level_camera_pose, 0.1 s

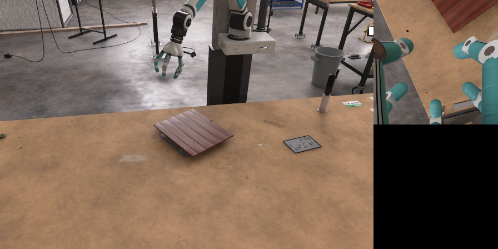R -96 597 1339, -29 93 -22, -74 -37 -57, 84, tips 0 -56 147, 46 -15 147, 28 38 147, -28 38 147, -47 -15 147. Base. Camera 864, 0 56 83, 100 0 0
R476649585471593478426463443084t500500500i500500500m500500500r500500500l500500500 B500500500

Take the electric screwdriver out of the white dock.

R489649586473594480425467443074t500510500i496501500m498497500r502497500l504501500
